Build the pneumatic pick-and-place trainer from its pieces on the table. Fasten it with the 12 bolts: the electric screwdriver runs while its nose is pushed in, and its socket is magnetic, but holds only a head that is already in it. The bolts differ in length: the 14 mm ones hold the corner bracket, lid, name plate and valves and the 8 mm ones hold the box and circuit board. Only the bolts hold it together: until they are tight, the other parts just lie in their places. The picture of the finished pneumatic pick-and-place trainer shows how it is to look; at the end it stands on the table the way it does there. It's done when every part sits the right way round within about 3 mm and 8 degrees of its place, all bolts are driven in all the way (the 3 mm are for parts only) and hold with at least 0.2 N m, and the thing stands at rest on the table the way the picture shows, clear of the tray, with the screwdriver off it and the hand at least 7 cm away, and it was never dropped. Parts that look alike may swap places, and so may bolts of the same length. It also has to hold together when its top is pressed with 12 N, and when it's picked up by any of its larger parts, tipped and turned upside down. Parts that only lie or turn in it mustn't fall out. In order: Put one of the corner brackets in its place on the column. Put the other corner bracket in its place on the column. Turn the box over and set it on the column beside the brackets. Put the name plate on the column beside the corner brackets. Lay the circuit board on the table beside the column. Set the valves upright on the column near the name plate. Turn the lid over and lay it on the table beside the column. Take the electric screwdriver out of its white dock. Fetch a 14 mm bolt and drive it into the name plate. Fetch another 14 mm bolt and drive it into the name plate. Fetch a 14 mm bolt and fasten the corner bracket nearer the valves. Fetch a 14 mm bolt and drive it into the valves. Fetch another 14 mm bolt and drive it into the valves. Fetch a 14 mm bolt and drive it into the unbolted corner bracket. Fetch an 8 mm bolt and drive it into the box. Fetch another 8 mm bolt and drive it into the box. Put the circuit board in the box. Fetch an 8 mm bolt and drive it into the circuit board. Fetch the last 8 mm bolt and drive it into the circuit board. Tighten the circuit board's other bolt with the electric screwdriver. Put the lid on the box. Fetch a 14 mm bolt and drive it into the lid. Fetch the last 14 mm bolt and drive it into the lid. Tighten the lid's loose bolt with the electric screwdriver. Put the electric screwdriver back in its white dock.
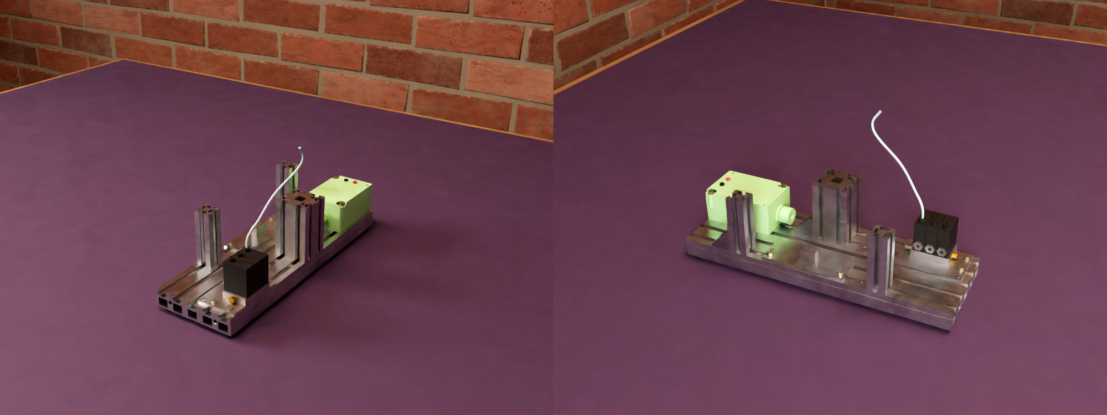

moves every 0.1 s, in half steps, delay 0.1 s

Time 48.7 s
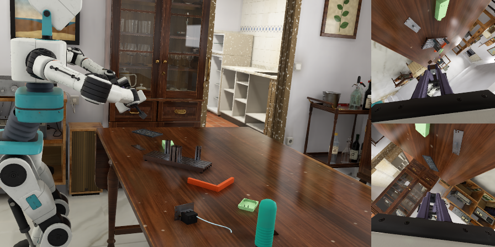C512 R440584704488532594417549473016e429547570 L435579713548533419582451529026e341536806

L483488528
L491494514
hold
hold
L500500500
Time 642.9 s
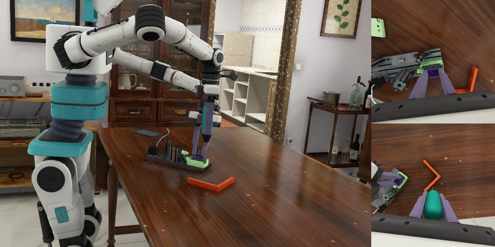C512 R524582589500600501507501400037e473492537 L522618637492598484590500456034e473539698

hold
L500500500
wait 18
L500502500
L500506500498502501500
L500510500498504501500
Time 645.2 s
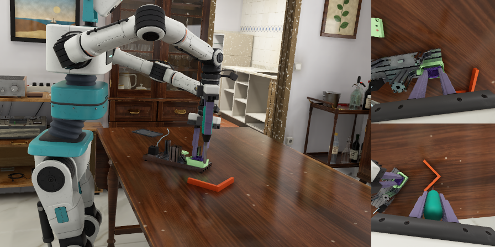C512 R524582589501600501507501400037e473492537 L522620637493599485590500456034e473540697

L500512500
L500514500
L501514502
L501512502
L500510500
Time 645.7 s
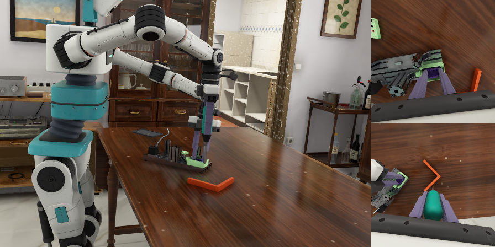C512 R524582589501600501507501400037e473492537 L522623637492598484589500455034e473542696

hold
L500502500
hold
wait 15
L500502500499500498490
L500500500499500498490
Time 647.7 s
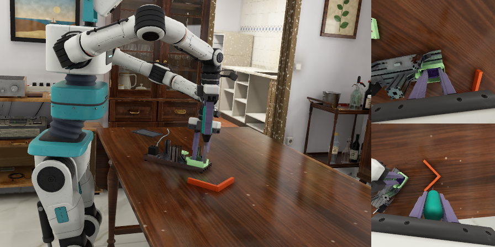C512 R524582589501600501507501400037e473492537 L522624637492598484589500455034e472542696

L500500500500500500505
hold
L500498500
hold
hold
L500490500
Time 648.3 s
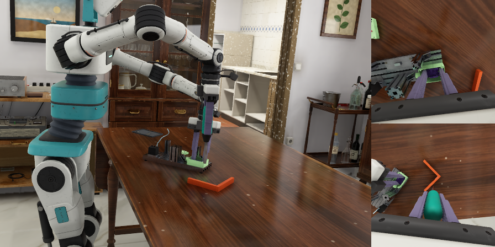C512 R524582589501600501507501400037e473492537 L522624637492598484589500455039e472542696

L501478502
L501462504
L501452504
L502456503
L501468502
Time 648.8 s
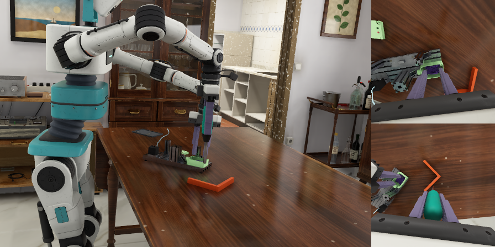C512 R524582589501600501507501400037e473492537 L523616637493598484589499455039e473538699

L500482503
hold
L499500498
hold
hold
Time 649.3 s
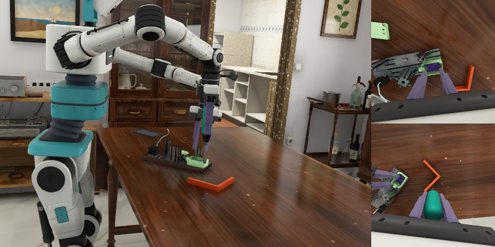C512 R524582589501600501507501400037e473492537 L523612638492598484589500455039e474536700

hold
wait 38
L501492502
L500482503500502500503
L494480512500508500500
L488484527500518500496
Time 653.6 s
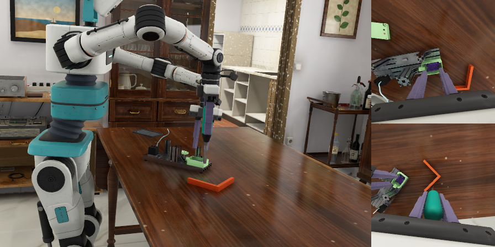C512 R524582589500600501507501400037e473492537 L523610638492598484589500454039e474535700

L478488547500530500500
L471492565500540500493
L464496578500550500500
L459498589501556502487
L457496593501558502500
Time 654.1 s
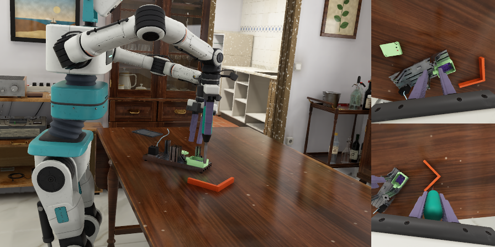C512 R524582589500600501507501400037e473492537 L516607652489599487570499429032e471534714

L457496593501560502497
L457498595501560502500
L459500594500560500497
L459500594500560500500
L459498594501558502497
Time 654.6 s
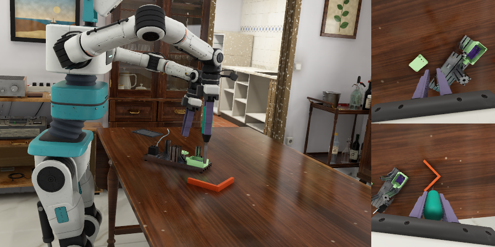C512 R524582589500600501507501400037e473492537 L505607678484599496521499402023e462532733

L459498594501558502500
L459498594501560502496
L460500596500560500500
L461500595500560500500
L460500593501560502500
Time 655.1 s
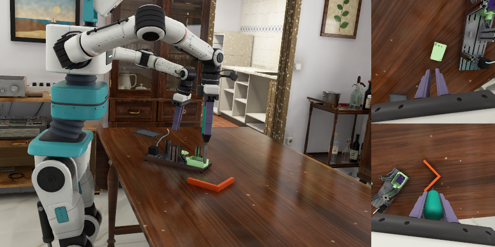C512 R524582589500600501507501400037e473492537 L492607707486599506460500409016e443528752

L461498595501560502495e433480544
L461498595501558502500
L462500592500558500500
L462502592501560502500
L463500593501560502500
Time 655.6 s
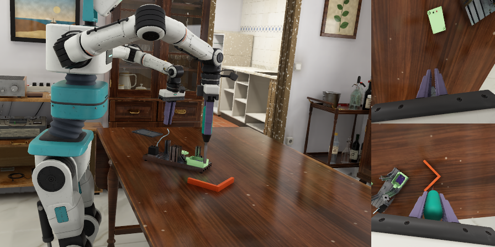C512 R524582589500600501507501400037e474491537 L482606730491599513420500440011e427524762

L463504593501560502500
L460510593500560500503
L461516590498558501500
L462524589501558502500
L465532587501558502500
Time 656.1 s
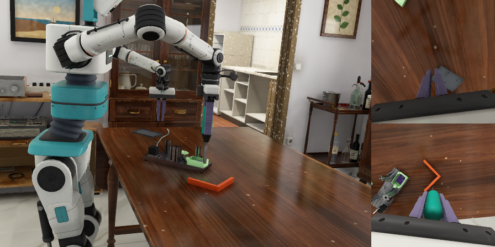C512 R524582589500600501507501400037e474491537 L471609758500599516400500498014e401520767

L466536584500556500496
L466540581500554500500
L465542577500552500500
L470538566500544500505
L477530555502536499500
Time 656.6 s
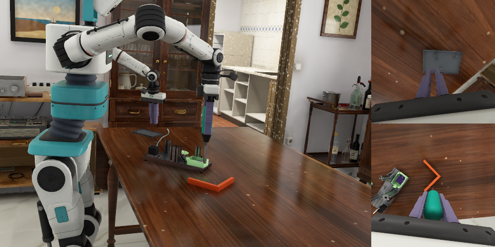C512 R524582589501600501507501400037e474491537 L463619779507599514410500543012e392518767

L485520539502526499500
L490512523500516500500
L494506512500508500500
hold
hold
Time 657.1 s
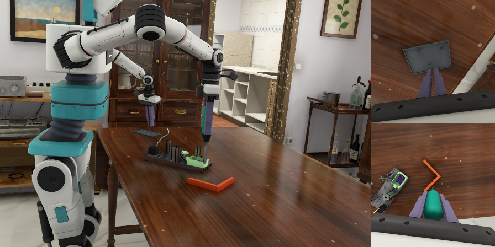C512 R524582589501600501507501400037e474491537 L459624789510599512421500562009e390517767

hold
hold
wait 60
L500500500503498500500
L500500500503490500500
L500500500502478499500
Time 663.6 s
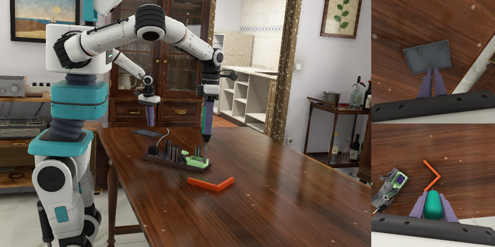C512 R524582589501600501507501400037e474491537 L459624789510599513421500561009e390517767

L500498500503464498500
L500498500508450497500
L499498498509436498500
L497498500509434498500
L497498500509444498500
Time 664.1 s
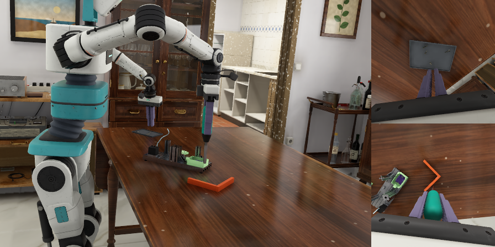C512 R524582589501600501507501400037e474491537 L459624788505598521403499526009e392518767

L497498500506458498500
L497500500503472498500
L500500500502484499500
L500500500
hold
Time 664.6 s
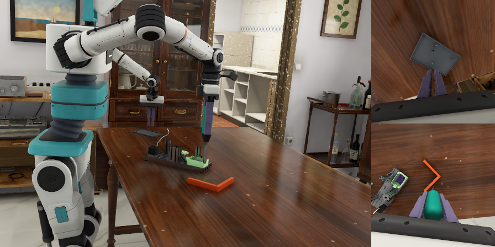C512 R524582589501600501507501400037e474491537 L458623788498597526401500490009e396520767

hold
hold
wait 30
L500506500500502500500
L499514498500504500500
L500528497500508500500
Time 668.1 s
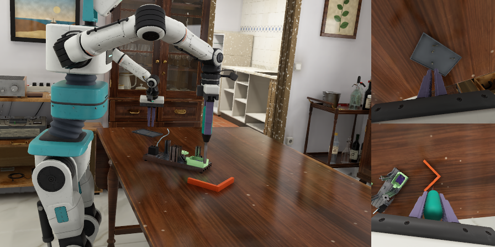C512 R524582589501600501507501400037e474491537 L458624788498597526400500491009e396520767

L500538497501512502500
L500534497
L500524497500504500500
L499512498
L500504500
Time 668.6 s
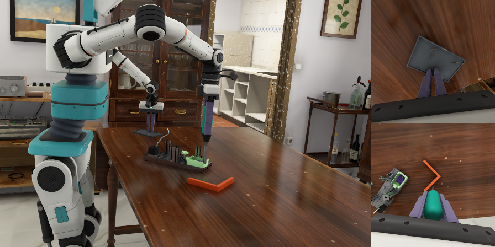C512 R524582589501600501507501400037e474491537 L458632787499596527400499498009e399522767

hold
L500502500500500500503
L500502500500500500503
L500502500500500500503
L501502502500500500495
hold
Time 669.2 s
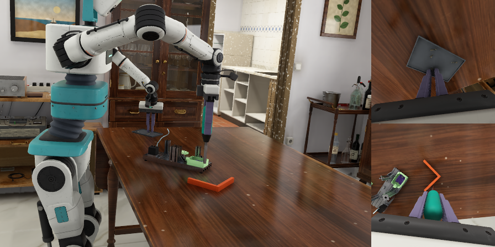C512 R524582589501600501507501400037e474491537 L458632787499596527400500498011e399522767

hold
hold
L500502500
L500502500500498500495
hold
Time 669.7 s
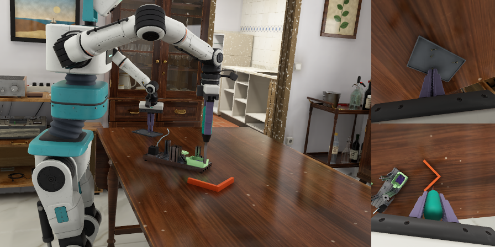C512 R524582589501600501507501400037e474491537 L458632787499596527400500498003e399522767

L498502501500500500500
hold
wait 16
L498494497
R501498502 L495490494
L496498491
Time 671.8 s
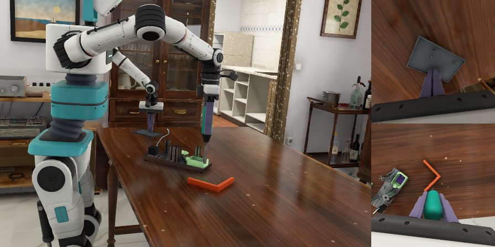C512 R524582589500600501507501400037e474491537 L458632787499596527400500497002e399522767

L496506491500500500514
L497508492500500500506
L498504497496500501500
L497504500483500501500
L499506498472500499500
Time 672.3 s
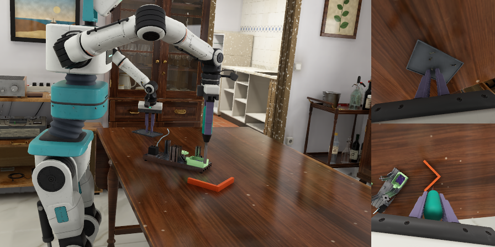C512 R524582589501600501507501400037e474491538 L457632785499597526400499497016e398521767

L499508498466500498500
L499506498469500499500
L502504499482500499500
hold
hold
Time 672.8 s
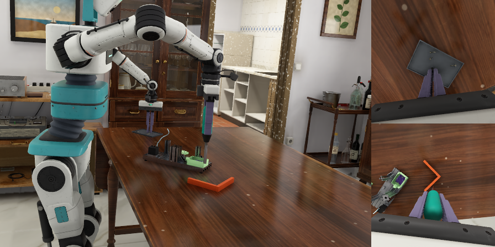C512 R524582589501600501507501400037e474491537 L457633785500600500400500497005e399522767

L500502500500500500495
L500502500500500500500
hold
hold
hold
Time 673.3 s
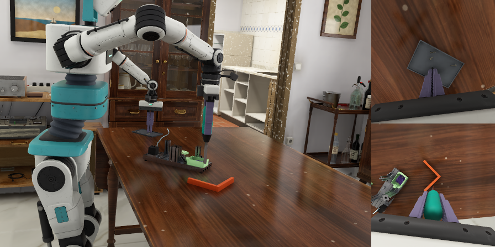C512 R524582589501600501507501400037e474491537 L457633785500600500400500497002e399522767

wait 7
R500496500 L500500500
R500486500 L499492498
R500476503 L501482492
R494466512503500500500 L511478474496502501500
R485462526506502501500 L519482453488504501500
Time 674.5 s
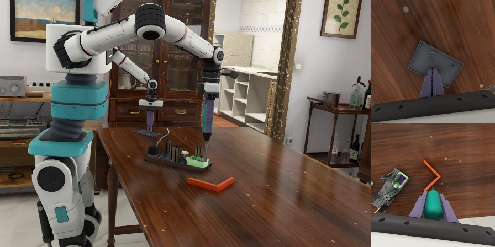C512 R524579589501600501507501400037e473491537 L457631784500600500400500497002e398521767

R475472549511506502500 L530486427484504502500
R466484571518508501500 L535488411483504501500
R460492583521508501500e500494503 L539488403481506502500
R458494590523508500500 L539486400478506501500
R457496593523508500500 L540486397478506501500
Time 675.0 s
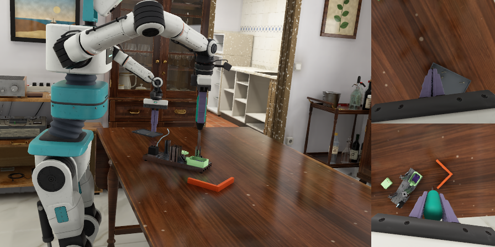C512 R516573607500599516501516401037e473488538 L467626761498599484400498502002e404523767

R456500594524508499500 L538486398478506501500
R457504593524510499500e505500514 L539484400480506503500
R456506591524510499500 L542484400481506502500e547512492
R456508591524508499500 L542486400480506500500
R457510593524508499500 L541486399478506501500
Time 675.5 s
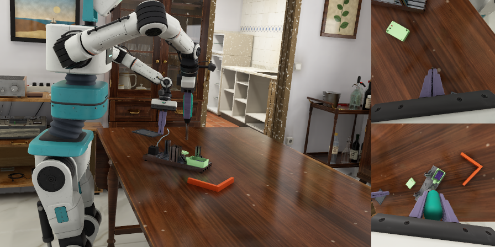C512 R505575630503594534493535406037e474488541 L477623736495595468400497508002e413526766

R457514593523508497500e513494540 L538486398478504501500
R458518590523508497500 L539484400478504501500
R461520587523510497500 L538484398478506501500
R465524582520508497500e505480576 L538486401480506500500
R473530571516504498500 L535488411483504501500
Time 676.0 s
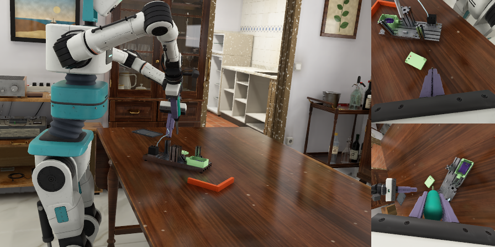C512 R494580654509584553486554417037e478487554 L488619708491586450401498514002e427532761

R482532556509502498500 L530488427486504501500
R495528536504502499500 L520490450490504500500
R502520519 L510494470493502500500
L505498486
R501500502
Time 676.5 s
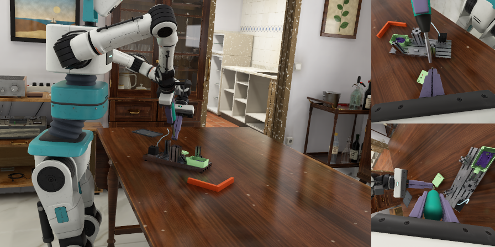C512 R490587668511580559485560422037e480489568 L494616690488580441402498518002e437536755

L500498500
hold
L500500500
hold
Re504510492
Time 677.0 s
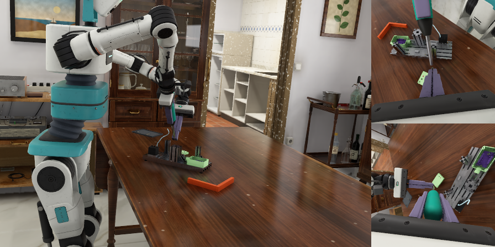C512 R490588668511580559485560422037e480489568 L494616690488579440402499518002e437536755

Re512538473
Re518562461
Re517572459
Re512576463
Re507580467
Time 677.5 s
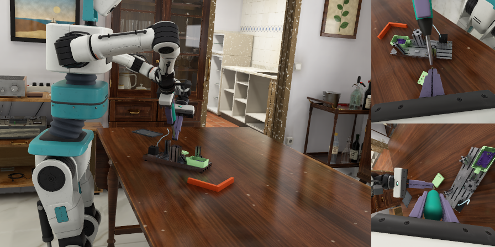C512 R490588668511580559485560422037e483501561 L494616690488579440402498518002e437536755

Re504580472
Re500580477
Re494580482 Le500498503
Re492582486
Re487576492
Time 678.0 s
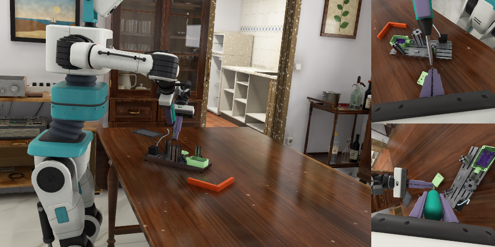C512 R490588668511580559485560422037e484523554 L495616690488579440402499518002e437536755

R500500500502500499500e488566497
hold
hold
hold
hold
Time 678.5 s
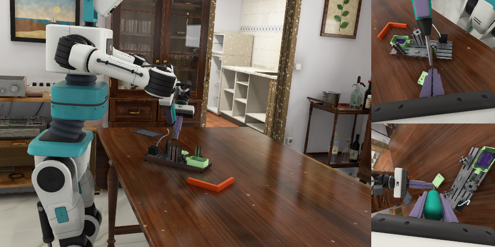C512 R490588668512579560485561422037e482536553 L494616690488579440402498518002e437536755

hold
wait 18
R500500500
R500502503
R501504504
R501504504 L500498500
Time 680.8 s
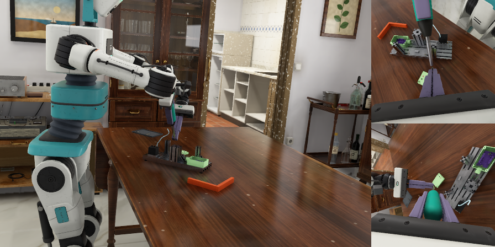C512 R490588668511579560485561422037e482536554 L494616690488579440402498518002e437536755

R501504504
hold
R500502500
R500502500
hold
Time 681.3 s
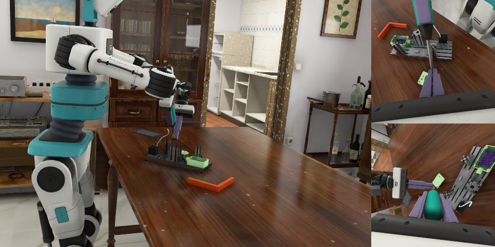C512 R491590669511579560485561422037e482536555 L494616690488579440402499518002e437536755

R500500503
R500502503500498500500
R497502502500496497500
R498500501500490493500
R501498502497486490500
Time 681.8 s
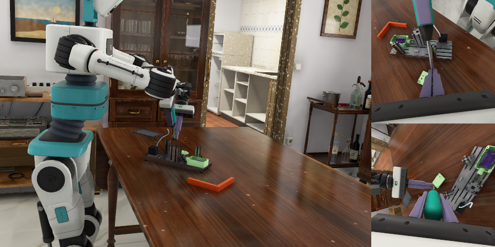C512 R490590670512579560488561422037e482537555 L494616690488580441402498518002e437536755

R503500500498482487500
R503502500498480484500
R500502497497478482500
R499502498495474481500 L499496498
R499502498495470476500
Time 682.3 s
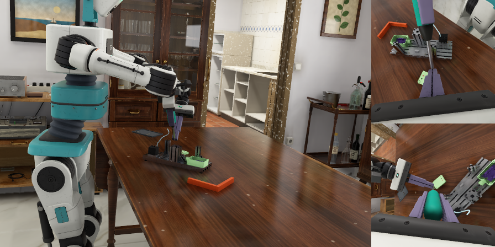C512 R491590670511579560512559420037e482535555 L495616690488580441402498518002e437536755

R500502500495466474500
R501502502494464472500
R501504502494462472500
R501504502493460470500
R501502502493460470500
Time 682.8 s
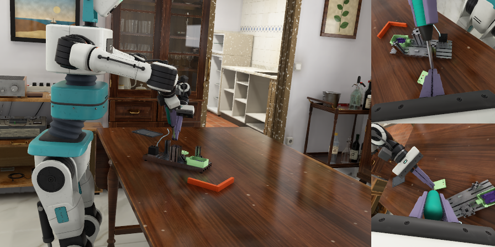C512 R491591670511579561552547429037e483531554 L494616690488580441402498518002e437536755

R500502500493460470500
R500502500493460470500
R500502500496474478500
R500500500498490491500
hold
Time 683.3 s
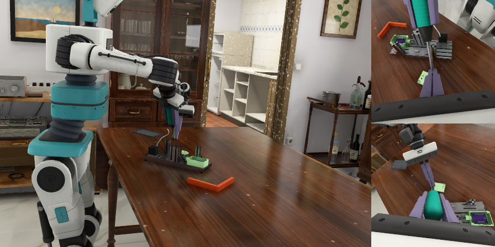C512 R491591670511579560581528449037e484527555 L494616690488580441402499518001e437536755

hold
hold
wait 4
L499500498499500498514
L499500498499500498508
hold
